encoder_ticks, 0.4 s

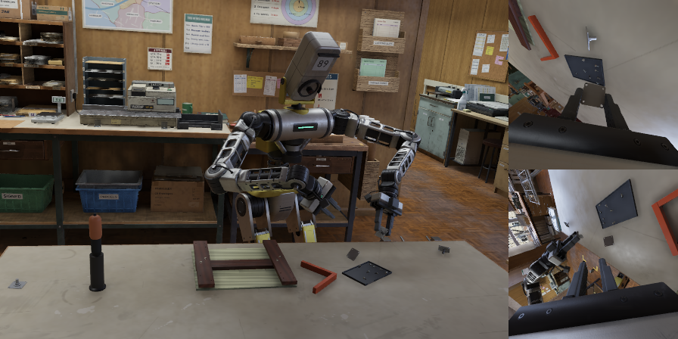R joints 49 46 -43 94 104 -76 33, 470 -130 967, 0 77 -64, -1 -64 -77, 22. L joints 76 46 -99 106 -121 35 -115, 499 82 876, 43 -50 -75, 24 87 -44, 39. Torso joints 416. Base. Camera 1575 -1142 1515, -81 51 -28, 51 85 6
2603,2569,1555,3112,3234,1182,2427,22,2917,2570,919,3251,676,2447,738,39,416,0,0,2048

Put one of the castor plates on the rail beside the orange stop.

2602,2569,1557,3111,3236,1182,2426,22,2990,2509,754,3205,731,2066,447,29,415,0,0,2048
